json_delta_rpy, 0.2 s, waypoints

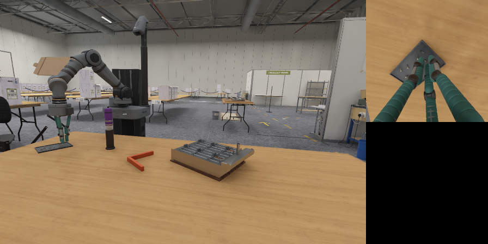R 521 -61 794, 0 0 -100, -84 55 0, 13. Base. Camera 1300 748 1086, -96 -18 -19, -19 98 2

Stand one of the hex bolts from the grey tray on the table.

{"arm": {"position": {"x": 0.7, "y": 0.7, "z": -7.0}, "rotation": {"roll": 0.1, "pitch": -0.7, "yaw": -4.0}}}
